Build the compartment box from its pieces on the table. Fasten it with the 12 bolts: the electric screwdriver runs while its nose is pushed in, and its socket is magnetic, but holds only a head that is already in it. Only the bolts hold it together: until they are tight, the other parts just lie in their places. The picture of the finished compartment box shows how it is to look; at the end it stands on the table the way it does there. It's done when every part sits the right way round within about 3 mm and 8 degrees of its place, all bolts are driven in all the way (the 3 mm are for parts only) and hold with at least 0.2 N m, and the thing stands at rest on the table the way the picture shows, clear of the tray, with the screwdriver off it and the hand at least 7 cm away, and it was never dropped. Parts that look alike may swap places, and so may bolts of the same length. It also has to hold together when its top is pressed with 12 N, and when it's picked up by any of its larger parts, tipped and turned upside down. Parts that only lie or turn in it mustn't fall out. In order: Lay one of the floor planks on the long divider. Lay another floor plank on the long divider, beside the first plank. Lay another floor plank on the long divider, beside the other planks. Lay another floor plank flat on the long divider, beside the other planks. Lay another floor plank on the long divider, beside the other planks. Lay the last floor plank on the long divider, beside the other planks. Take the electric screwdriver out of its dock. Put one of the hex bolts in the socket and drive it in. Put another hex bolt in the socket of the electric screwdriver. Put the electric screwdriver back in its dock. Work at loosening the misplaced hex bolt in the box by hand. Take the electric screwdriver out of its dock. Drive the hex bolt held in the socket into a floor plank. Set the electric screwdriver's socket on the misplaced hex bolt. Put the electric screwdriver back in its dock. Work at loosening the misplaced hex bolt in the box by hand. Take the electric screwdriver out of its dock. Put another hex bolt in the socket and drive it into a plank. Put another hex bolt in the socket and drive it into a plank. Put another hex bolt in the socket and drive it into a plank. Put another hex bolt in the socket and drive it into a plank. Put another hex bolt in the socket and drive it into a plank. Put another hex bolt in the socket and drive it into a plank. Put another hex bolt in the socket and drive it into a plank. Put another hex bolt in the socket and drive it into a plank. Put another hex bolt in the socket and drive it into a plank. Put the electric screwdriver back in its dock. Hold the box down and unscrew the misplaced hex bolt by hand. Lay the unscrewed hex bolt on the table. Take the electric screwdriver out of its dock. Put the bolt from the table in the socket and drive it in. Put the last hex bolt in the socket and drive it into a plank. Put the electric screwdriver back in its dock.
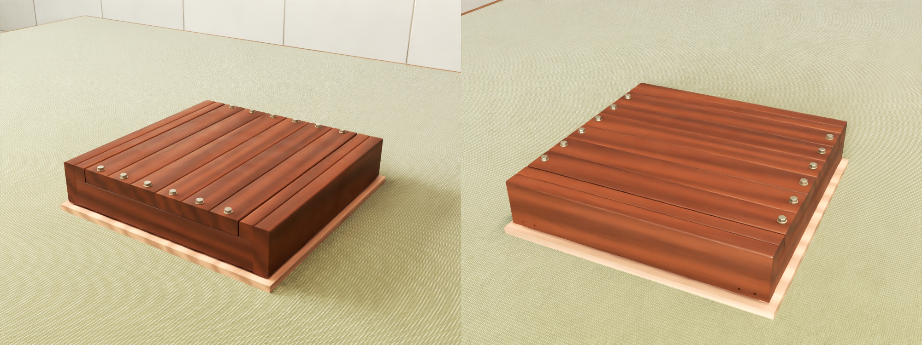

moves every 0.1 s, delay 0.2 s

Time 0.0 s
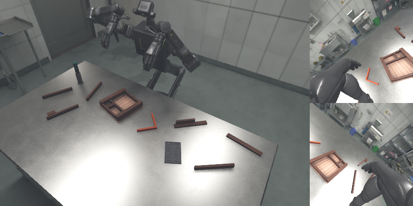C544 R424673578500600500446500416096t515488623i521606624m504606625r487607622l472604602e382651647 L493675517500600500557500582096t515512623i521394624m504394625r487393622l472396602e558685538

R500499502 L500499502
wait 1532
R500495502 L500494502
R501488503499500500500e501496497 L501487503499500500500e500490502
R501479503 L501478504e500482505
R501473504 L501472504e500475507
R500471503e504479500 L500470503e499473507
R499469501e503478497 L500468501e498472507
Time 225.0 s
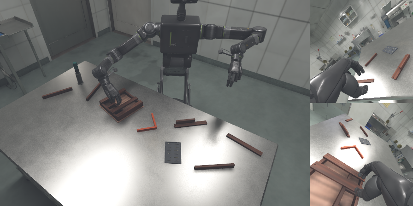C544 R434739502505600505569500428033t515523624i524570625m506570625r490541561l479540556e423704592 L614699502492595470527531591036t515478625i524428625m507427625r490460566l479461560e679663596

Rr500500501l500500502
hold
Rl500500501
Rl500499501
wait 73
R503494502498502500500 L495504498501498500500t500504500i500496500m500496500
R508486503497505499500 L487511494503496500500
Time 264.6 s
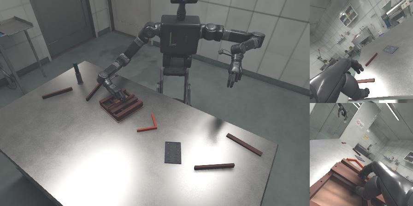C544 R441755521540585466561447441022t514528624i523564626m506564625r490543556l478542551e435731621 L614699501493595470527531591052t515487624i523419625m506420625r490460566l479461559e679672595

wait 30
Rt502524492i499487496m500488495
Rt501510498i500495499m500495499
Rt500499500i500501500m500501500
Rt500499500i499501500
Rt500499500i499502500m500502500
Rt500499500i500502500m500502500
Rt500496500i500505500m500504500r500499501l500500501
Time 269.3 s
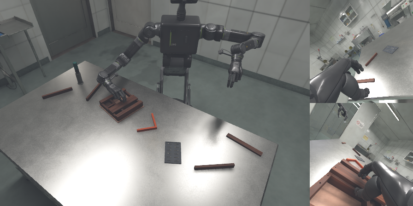C544 R441754521540585466561447441033t515523625i523570626m506571625r490541564l478540558e434730621 L614699501493595470527531591052t515487624i523419625m506420625r490460566l479461559e679672595

R501499498
R502499498
R502498498
R502495499
R501490500
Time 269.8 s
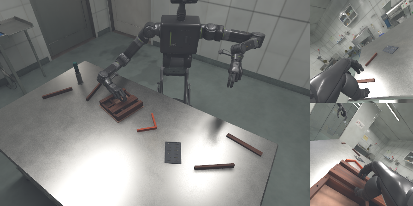C544 R441752520540585466561448441033t515523625i523570626m506571625r490540566l479539560e434730620 L614699502493595470527531591052t515487624i523419625m506420625r490460566l479461559e679672595

R500485500
R499475500
R500466499
R500466499
R500473500
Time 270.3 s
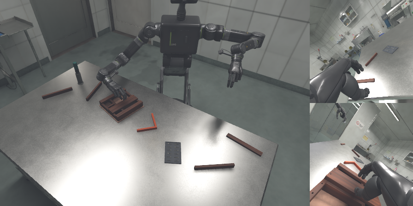C544 R442746520540585466561448441033t515523625i523570626m506571625r490540566l479539560e433729620 L614700501493595470527531591052t515487624i523419625m506420625r490460566l479461559e679672595

R500484501
hold
hold
hold
hold
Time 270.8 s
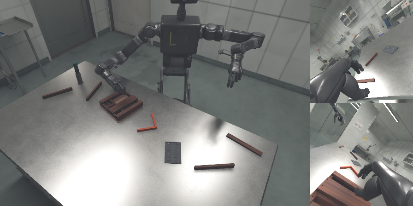C544 R442735520540585466561447441033t515523625i523570626m506571625r490540566l479539560e429725620 L614700501493595470527531591052t515487624i523419625m506420625r490460566l479461559e679672595

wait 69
R500499500t500502500i500498500m500499500
R493499503501498502500t500504499i500497499
R484500508502495504500t500501500i500499500m500498500
R474501514504493507500
R467500518505491510500
R461499521506489512500i500499500
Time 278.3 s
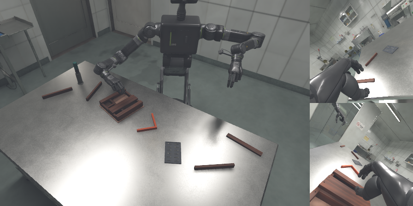C544 R440735521539586467563449441028t515526624i523568625m506570625r490540566l479539560e428724619 L614700501493595470527531591052t515487624i523419625m506420625r490460566l479461559e679672595

R458499522507488512500
R457500523507488513500
R458500524507488513500
R457501524507487513500
R458500523507488513500
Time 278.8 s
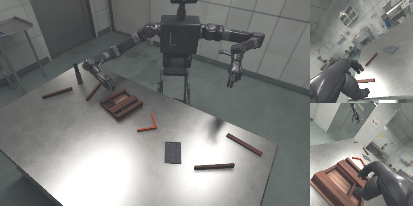C544 R419736532525595483582470452029t515525625i523568626m506569625r490540566l479539560e419711617 L614699501493595470527531591052t515487624i523419625m506420625r490460566l479461559e679672595

R462500522507489512500
R468501520506490511500
R475501515504493508500
R482499510503495506500
R490498506
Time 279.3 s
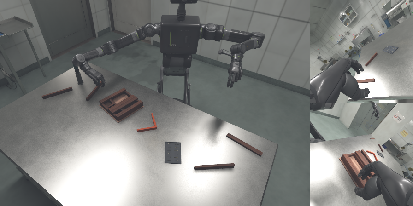C544 R397737544506600497595493468029t515525625i523568626m506569625r490540566l479539560e414699612 L614699501493595470527531591052t515487624i523419625m506420625r490460566l479461559e679672595

R497499502
hold
hold
hold
B499499500
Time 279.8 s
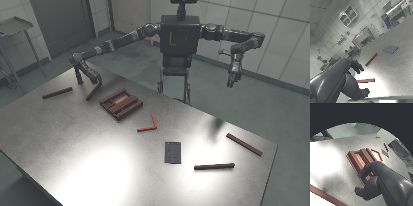C544 R392737547501600500596499472029t515525625i523568626m506569625r490540566l479539560e413696611 L614699501493595470527531591052t515487624i523419625m506420625r490460566l479461559e679672595

B495490499
R500499500 B488478498
R497500502500500500500 B484469498
B484469498
B489479498
hold
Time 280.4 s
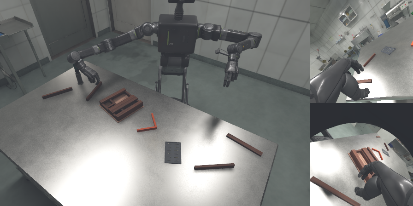C544 R385737552500600500596500472029t515525625i523568626m506569625r490540566l479539560e405696616 L607700505492595470528531591052t515487624i523419625m506420625r490460566l479461559e671672599

hold
hold
hold
hold
hold
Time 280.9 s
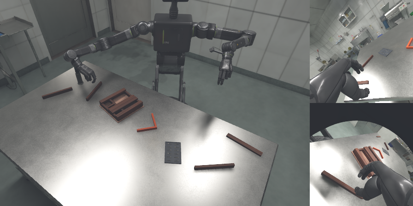C544 R380736555500600500596500472029t515525625i523568626m506569625r490540566l479539560e400696620 L602700508492595470528531591052t515487624i523419625m506420625r490460566l479461559e666672602

hold
hold
hold
hold
hold
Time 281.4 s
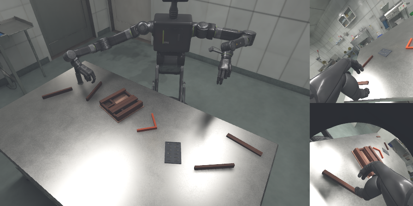C544 R379737556501600500596499472029t515525625i523568626m506569625r490540566l479539560e400696620 L600699509493595470528531591052t515487624i523419625m506420625r490460566l479461559e666672601

R500504500
R500514501e500500502
R501523501
R500528500
R500529499
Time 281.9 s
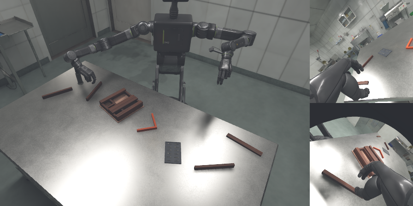C544 R379740556501600500596499472029t515525625i523568626m506569625r490540566l479539560e400697620 L601699509492595470528531591052t515487624i523419625m506420625r490460566l479461559e666672601

R500524499
R500516499500500501500
hold
R501500500
hold
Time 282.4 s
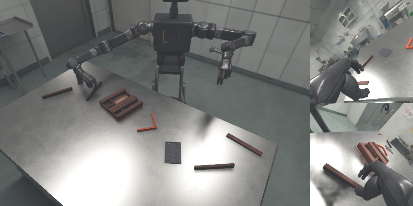C544 R379753556501600500596500472029t515525625i523568626m506569625r490540566l479539560e402701618 L601700508492595470528531591052t515487624i523419625m506420625r490460566l479461559e666672601

hold
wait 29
R501501500
R501506500
R502511500
R503514500
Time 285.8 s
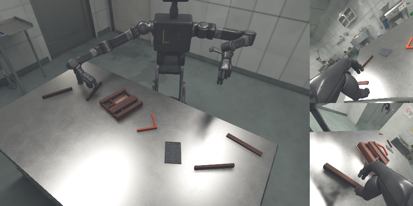C544 R379753556500600500596500472029t515525625i523568626m506569625r490540566l479539560e402701618 L601699509492595470528531591052t515487624i523419625m506420625r490460566l479461559e666672601

R502514500
R501513500
R501510500
R501507500
R500503500
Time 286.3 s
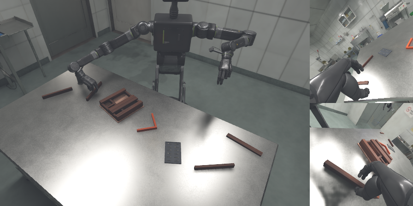C544 R379760556500600501596500472029t515525625i523568626m506569625r490540566l479539560e404704617 L601699509492595470528531591052t515487624i523419625m506420625r490460566l479461559e666672601

hold
hold
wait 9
Rt500506500i500494500m500495500
hold
Rt500506500i500493500m500495500
